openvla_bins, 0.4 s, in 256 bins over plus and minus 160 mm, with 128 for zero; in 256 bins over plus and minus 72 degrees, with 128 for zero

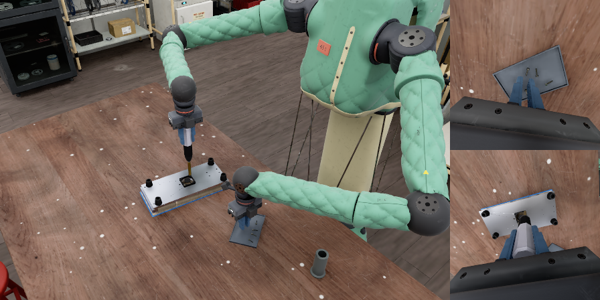R -137 -39 1399, 0 78 62, 89 -28 36, 29. L 67 257 1329, 0 78 62, 80 -37 47, 11. Base. Camera 1061, 0 -78 -62

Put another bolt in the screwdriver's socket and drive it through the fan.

128 129 128 128 128 128 44 127 129 130 128 128 128 26 128 128 128
